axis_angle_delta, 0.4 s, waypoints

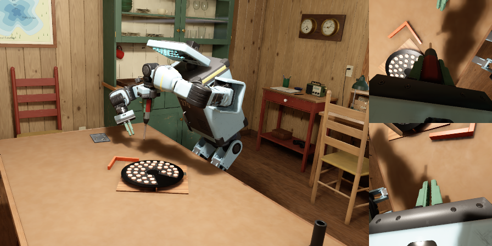R 466 -60 101, -15 59 -80, 91 -22 -34, 6. L 452 101 279, 2 -12 -99, -99 -12 -1, 32. Base. Camera 1220 1587 719, -54 -79 -29, -84 54 6

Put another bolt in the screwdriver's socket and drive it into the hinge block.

right position: 2.6 -6.2 -0.9; rotation: -0.40 0.43 -0.81 33.2; gripper: 0.8
left position: 3.8 7.4 -3.1; rotation: 0.25 0.15 0.96 18.6; gripper: 0.0
base: 0.0 0.0 0.0
